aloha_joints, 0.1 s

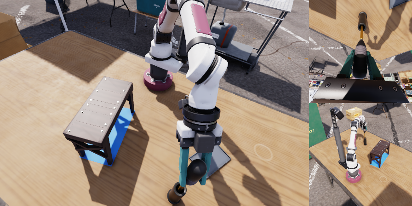R joints -34 38 69 -13 49 -12, 505 342 247, 43 29 -86, -56 83 0, 34. Camera 645 293 619, -59 -28 -76, -49 87 7
[-0.598, 0.660, 1.208, -0.234, 0.852, -0.207, 0.43]

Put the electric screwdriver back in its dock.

[-0.598, 0.674, 1.260, -0.215, 0.776, -0.184, 0.00]
